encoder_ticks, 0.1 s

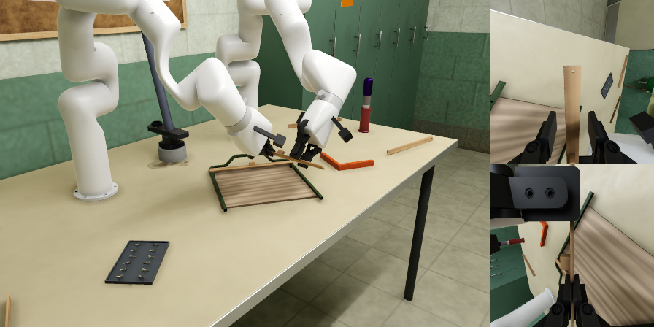R joints 21 7 6 133 71 41 -29, 455 -15 141, 0 71 -71, 0 -71 -71, 3. L joints 29 22 -9 112 67 50 -27, 555 12 140, 0 -71 -71, -1 -71 71, 44. Camera 1127 -812 512, -64 68 -37, 73 68 -2
2289,2128,2117,3557,2853,2514,1713,3,2383,2299,1943,3324,2808,2615,1746,44

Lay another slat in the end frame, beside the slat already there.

2289,2128,2117,3557,2853,2514,1713,0,2383,2297,1943,3327,2810,2612,1747,4
